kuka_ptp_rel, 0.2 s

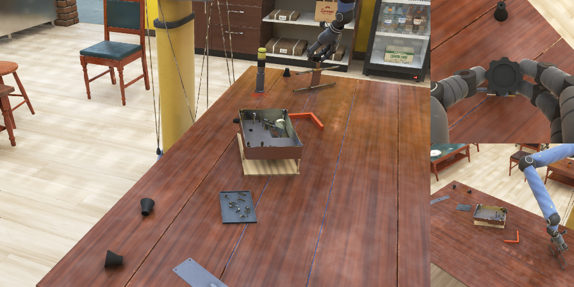R joints 86 35 -115 95 -56 26 103, 656 -110 160, -40 37 -84, 68 74 0, 40, tips 0 -32 177, 15 30 178, -15 30 178. Torso joints 880. Base. Camera 877 -2095 757, -30 82 -48, 94 35 1

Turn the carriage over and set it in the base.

PTP_REL {A1 -1.87, A2 -0.40, A3 0.41, A4 -4.68, A5 -0.26, A6 8.47, A7 -3.73}
GRIP(24.9)
